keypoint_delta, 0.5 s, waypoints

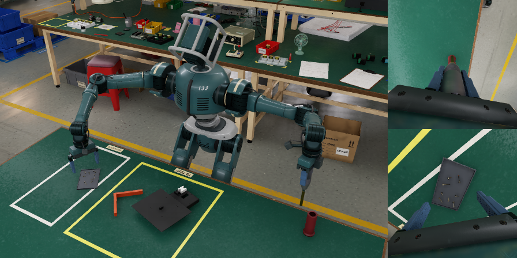R -526 1122 1463, 0 100 0, -79 0 -62, 108. L 417 942 1134, -1 100 0, 63 0 78, 37. Base. Camera 1202, 0 53 85, 100 1 0

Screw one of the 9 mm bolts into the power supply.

R504506491426500474574500522 L500499500476499471523500529 B500500500
